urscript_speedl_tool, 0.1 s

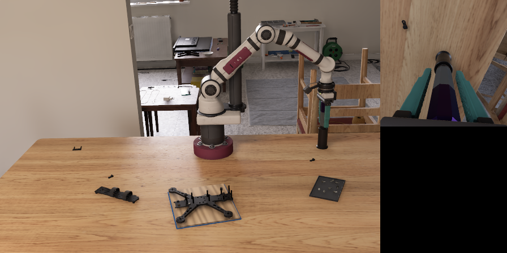R 516 715 1689, 0 100 0, -10 0 99, 46. Camera 830, -2 38 92, 100 6 0

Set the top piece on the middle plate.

speedl(in_tool([-0.002, 0.001, -0.032, 0.00, 0.00, 0.00]), a=5)
rq_move(108)
